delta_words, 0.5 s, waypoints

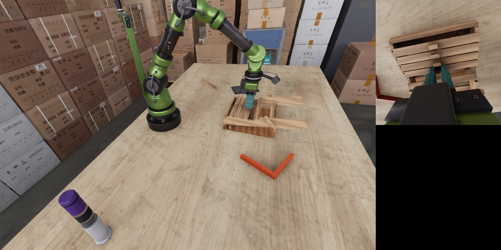R 240 423 684, -1 100 0, 41 0 91, 17. Camera 504, -6 60 80, 100 10 0

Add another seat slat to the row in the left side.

R down 2 tipaway 0 open 16
